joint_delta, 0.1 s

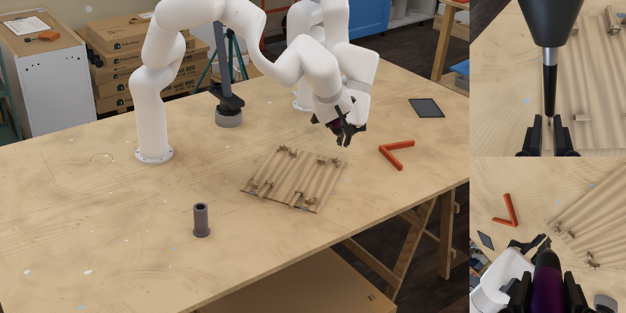R joints 32 23 -8 90 40 75 24, 518 37 241, -28 50 -82, -29 -86 -42, 35. L joints -16 -4 38 148 77 23 -107, 457 143 111, 28 -50 -82, -87 -50 0, 12. Camera 1516 -924 983, -71 45 -54, 53 85 0

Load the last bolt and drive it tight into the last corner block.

R497498499495500507501466 L498488497504493510508505
